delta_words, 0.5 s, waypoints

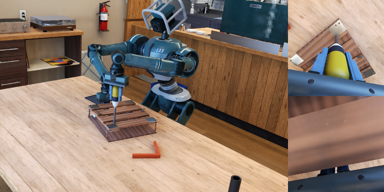R -167 791 1745, 0 100 0, -88 0 -48, 6. L -93 584 1460, 0 100 0, -93 0 36, 35. Base. Camera 803, 3 36 93, 100 -8 0

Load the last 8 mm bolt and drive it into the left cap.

R down 1 close 6 L right 2 down 7 tipaway 0 close 35 B500500500
